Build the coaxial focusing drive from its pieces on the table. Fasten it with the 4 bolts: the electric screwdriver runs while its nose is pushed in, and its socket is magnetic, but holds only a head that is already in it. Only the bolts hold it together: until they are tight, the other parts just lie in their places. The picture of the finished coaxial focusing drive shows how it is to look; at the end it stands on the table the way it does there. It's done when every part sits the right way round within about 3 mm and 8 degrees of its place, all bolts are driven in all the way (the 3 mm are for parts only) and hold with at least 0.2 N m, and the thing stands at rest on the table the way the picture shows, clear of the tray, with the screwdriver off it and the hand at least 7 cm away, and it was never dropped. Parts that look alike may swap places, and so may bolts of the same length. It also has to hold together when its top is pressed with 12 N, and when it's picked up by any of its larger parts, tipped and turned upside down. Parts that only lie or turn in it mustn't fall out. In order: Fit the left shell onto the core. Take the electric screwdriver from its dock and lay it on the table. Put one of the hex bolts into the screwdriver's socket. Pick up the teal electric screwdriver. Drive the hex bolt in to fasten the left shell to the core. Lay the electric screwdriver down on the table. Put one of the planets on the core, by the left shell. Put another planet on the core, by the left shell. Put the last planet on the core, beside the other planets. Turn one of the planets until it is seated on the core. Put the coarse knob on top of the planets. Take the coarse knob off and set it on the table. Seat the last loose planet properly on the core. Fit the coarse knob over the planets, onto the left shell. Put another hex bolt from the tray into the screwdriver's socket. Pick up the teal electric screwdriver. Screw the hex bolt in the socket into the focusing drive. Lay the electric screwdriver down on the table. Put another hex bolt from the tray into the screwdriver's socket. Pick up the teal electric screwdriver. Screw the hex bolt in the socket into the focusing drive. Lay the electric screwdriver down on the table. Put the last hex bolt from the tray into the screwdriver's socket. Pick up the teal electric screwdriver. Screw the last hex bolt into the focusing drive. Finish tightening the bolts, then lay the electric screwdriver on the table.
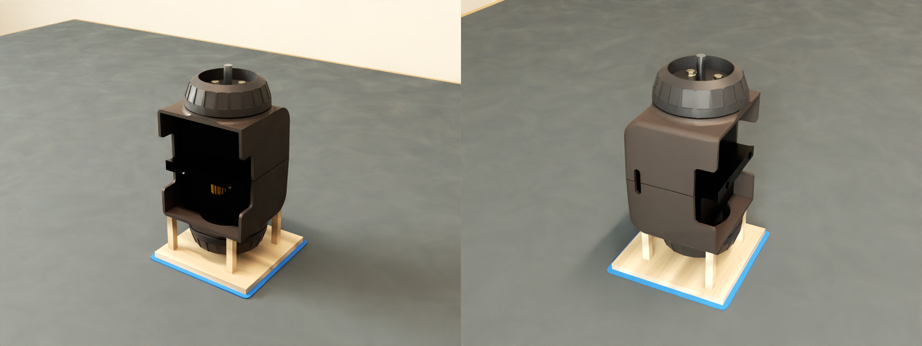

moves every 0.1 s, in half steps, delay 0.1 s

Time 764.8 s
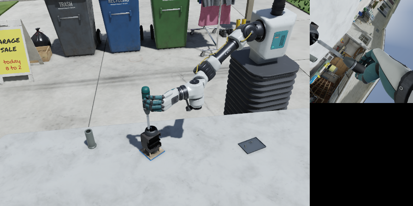C535 R487670489403503526475504403030t515521624i521566624m504565626r488565622l472563609e564682574

hold
Rr501494498
hold
hold
hold
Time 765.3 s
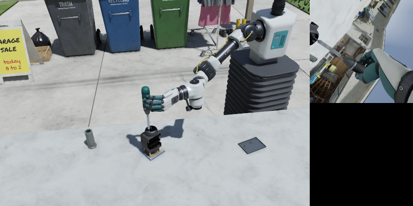C535 R487670489403503526475504403030t515521624i521566624m504565626r488565622l472563609e564682574

Rr500495499
hold
hold
Rr500494498
hold
hold
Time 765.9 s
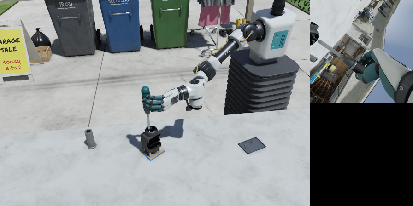C535 R487670489403503526475504403030t515521624i521566624m504565626r487565622l472563609e564682574

hold
hold
hold
hold
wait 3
Rt497533489
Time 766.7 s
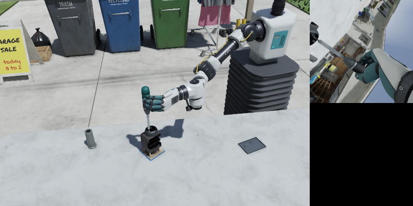C535 R487670489403503526475504403030t515521624i521566624m504565626r487565622l472563609e564682574

hold
Rr501494498
hold
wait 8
R501494507
R501494510
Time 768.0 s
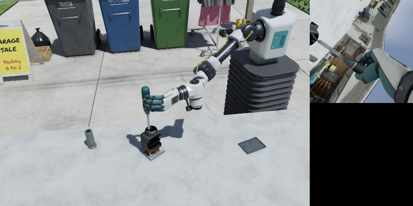C535 R487670489403503526475504403030t515521624i521566624m504565626r488565622l472563609e564682574

R502494511
R502494509
R503498506
hold
R503500503
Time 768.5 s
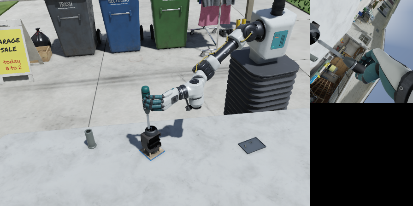C535 R487670490403503525475504403030t515521624i521566624m504565626r488565622l472563609e562682575

hold
hold
R503496506
hold
R503498503
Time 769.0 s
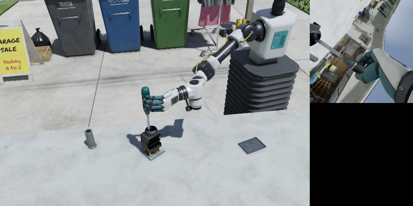C535 R487671490403503526475504403030t515521624i521566624m504565626r488565622l472563609e563682575

R503496503
R503498503
hold
hold
hold
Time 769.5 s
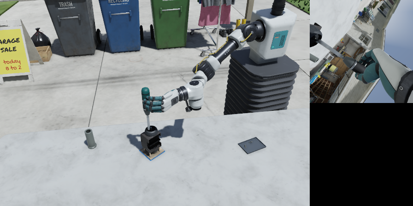C535 R487672490403503526475504403030t515521624i521566624m504565626r488565622l472563609e563682575

hold
hold
hold
hold
hold
hold
hold
hold
hold
hold
hold
hold
hold
hold
hold
hold
hold
hold
hold
Rt496534488
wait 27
Rt497533488
hold
hold
hold
hold
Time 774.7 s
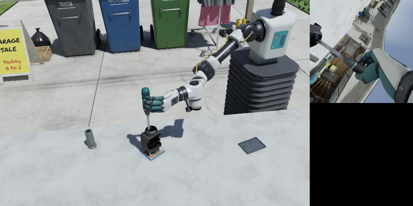C535 R487672490403503526475504403030t515521624i521566624m504565626r488565622l472563609e563682575

Rt497533489
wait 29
R503496503
hold
R501498504
R503498506
R503498506
R503498506
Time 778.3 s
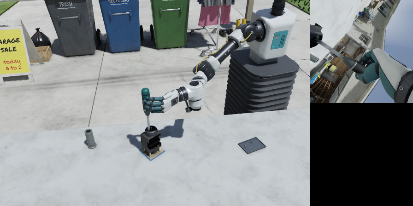C535 R487672490403503526475504403030t515521624i521566624m504565626r488565622l472563609e563682575

hold
R503498503
R503498503
R503500503
hold
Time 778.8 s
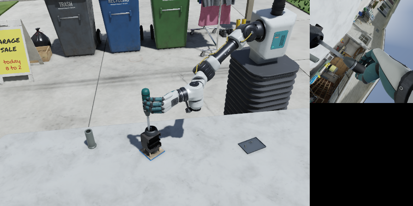C535 R487673490403503525475504403030t515521624i521566624m504565626r488565622l472563609e563683575

R501502504m501485493
hold
hold
Ri500488497
R503502503
Rt498534489
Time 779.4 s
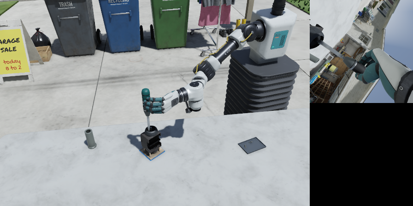C535 R487673490403503525475504403030t515521624i521566624m505565626r488565622l472563609e563683575

hold
hold
R501502504m500485494
hold
hold
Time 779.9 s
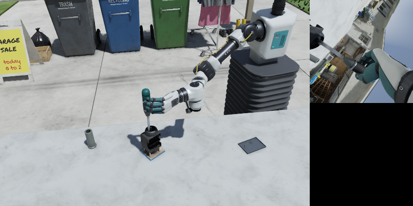C535 R487674490403503525475504403030t514521624i521566625m504565626r488565622l472563609e563683575

hold
R501502504
hold
hold
Rt499534489
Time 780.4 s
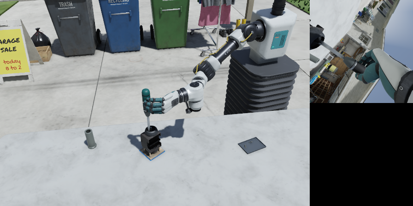C535 R487674490403503525475504403030t514521624i521566625m504565626r488565622l472563609e563683575

R501502504
hold
hold
R501502504i499487496
hold
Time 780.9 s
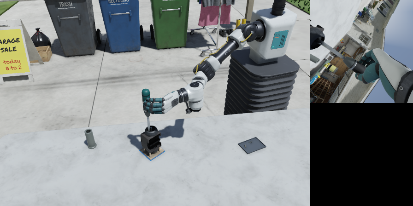C535 R487674490403503525475504403030t514521624i521566625m504565626r488565622l472563609e563683576

hold
R501502504
hold
R501504501
hold
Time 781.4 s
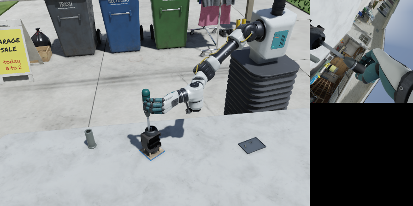C535 R487674490403503525475504403030t514521624i519566625m504565626r488565622l472563609e563683576

hold
hold
hold
hold
R501504504
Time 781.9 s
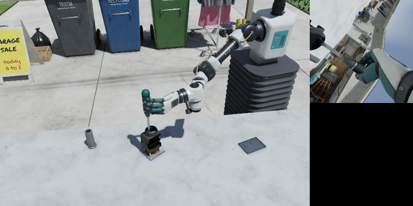C535 R487674490403503525475504403030t514521624i519566625m504565626r488565622l472563609e563683575

hold
hold
hold
R503504503
hold
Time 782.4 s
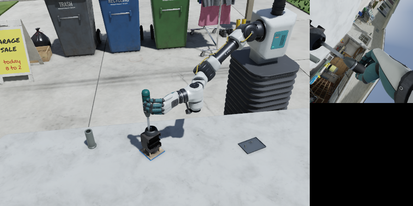C535 R487675490403503525475504403030t514521624i519566625m504565626r488565622l472563609e563683575

Rt500534489
hold
hold
R501504504
hold
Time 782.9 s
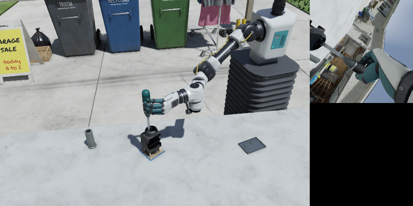C535 R487675490403503525475504403030t514521624i519566625m504565626r488565622l472563609e563684575

hold
hold
R501504501
hold
R503504503
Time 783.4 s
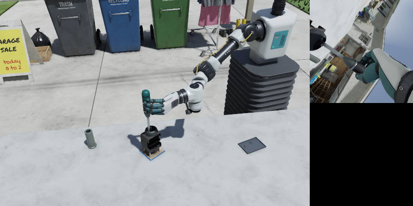C535 R487675490403503525475504403030t514521624i519566625m504565626r488565622l472563609e563684575

hold
R501504504i501488496
hold
hold
R501504504t500536488m501487495r500497499
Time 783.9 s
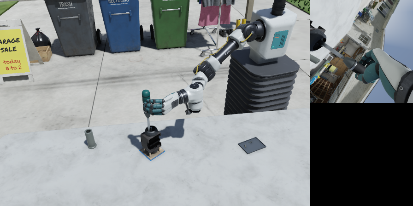C535 R487675490403503525475504403030t514520625i520565624m504564625r488563621l472563609e563684576

Ri500489497r501495499
R503506503
hold
Rr500494498
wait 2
Rt501534489
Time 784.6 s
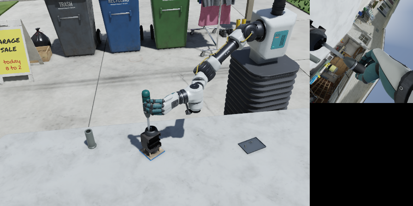C535 R487676490403503525475504403030t514521624i520566624m504565626r487564622l472563609e564684575

hold
hold
Rt501534488r501494498
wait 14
Rt502534489
hold
hold
hold
hold
hold
hold
hold
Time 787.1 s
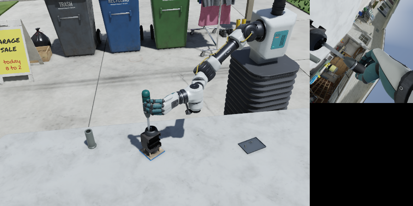C535 R487676490403503526475504403030t515521624i520566624m504565626r488564622l472563609e564684575

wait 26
Rt503534488
hold
hold
hold
hold
hold
R503502503
R503498503
R503492503
R501486501r500493497
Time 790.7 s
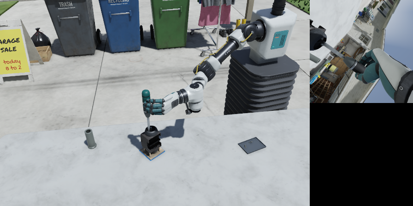C535 R487675490403503525475504403030t515521624i520566624m504565626r488564622l472563609e563684576

R503482503
R503480503t501534489
R504470504r501494498
R504458504
R505454506r501495498
